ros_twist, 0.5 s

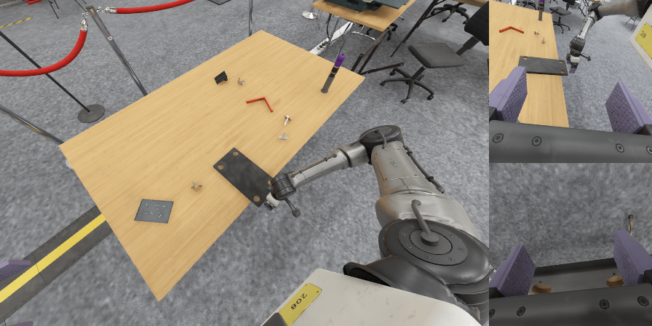R 290 -266 779, 0 0 -100, -20 98 0, 94. L 380 318 1169, 0 -100 -9, -100 0 7, 94. Base. Head -36 62. Camera 211 -38 1511, 37 -27 -89, -59 -81 0

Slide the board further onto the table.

right_twist: {linear: {x: 0.057, y: 0.011, z: -0.004}, angular: {x: 0.00, y: 0.00, z: 0.00}}
right_gripper: {position: 0.094}
left_twist: {linear: {x: 0.000, y: 0.000, z: 0.000}, angular: {x: 0.00, y: 0.00, z: 0.00}}
left_gripper: {position: 0.094}
cmd_vel: {linear: {x: 0.000, y: 0.000}, angular: {z: 0.000}}
head: {pan: 0.00, tilt: 0.00}
